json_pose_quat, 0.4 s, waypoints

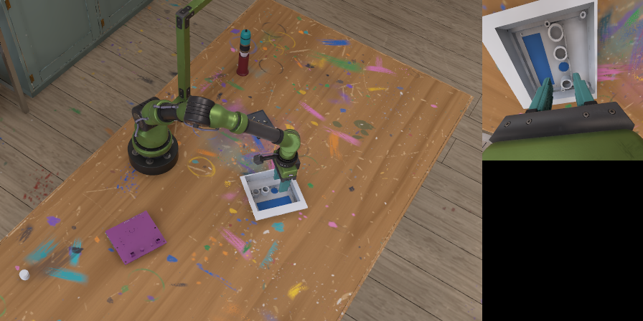R 427 130 55, 0 -2 -100, -77 63 -1, 41. Camera 841 -889 1657, -29 51 -81, 83 56 6
{"arm": {"position": [0.427, 0.130, 0.055], "rotation": [0.005, 0.428, -0.904, 0.007], "gripper": 0.041}}

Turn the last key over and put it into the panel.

{"arm": {"position": [0.395, -0.012, 0.073], "rotation": [0.073, 0.359, -0.930, 0.030]}}
